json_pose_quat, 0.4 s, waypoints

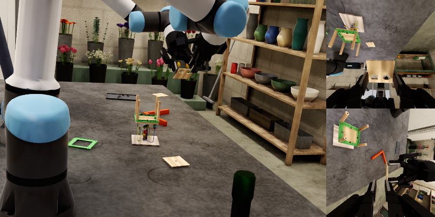R 520 -47 267, -1 73 -68, 0 68 73, 19. L 519 49 237, -2 -82 -57, 100 -1 -2, 54. Camera 67 -1169 439, 30 92 -26, 95 -28 10
{"right": {"position": [0.520, -0.047, 0.267], "rotation": [0.005, 0.002, -0.917, -0.398], "gripper": 0.019}, "left": {"position": [0.519, 0.049, 0.237], "rotation": [0.319, 0.625, 0.629, -0.335], "gripper": 0.054}}

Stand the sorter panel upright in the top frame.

{"right": {"position": [0.520, -0.036, 0.261], "rotation": [0.001, -0.001, -0.914, -0.406]}, "left": {"position": [0.519, 0.051, 0.241], "rotation": [0.323, 0.624, 0.623, -0.344], "gripper": 0.051}}
